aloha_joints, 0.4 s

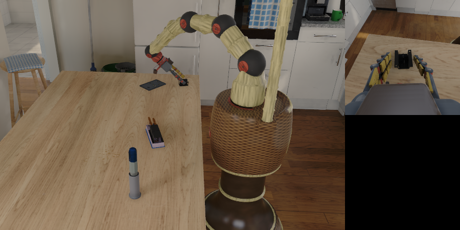R joints 46 54 31 47 -37 79 140, 363 -572 39, -69 -14 -71, -20 98 1, 70. Torso joints 205. Base. Camera 330 1503 944, 4 -87 -49, -100 -5 1
[0.796, 0.941, 0.543, 0.818, -0.643, 1.375, 2.451, 0.53, 0.205, 0.000, 0.000, 0.000]

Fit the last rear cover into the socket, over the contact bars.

[0.797, 0.942, 0.545, 0.819, -0.644, 1.373, 2.453, 0.36, 0.205, 0.000, 0.000, 0.000]
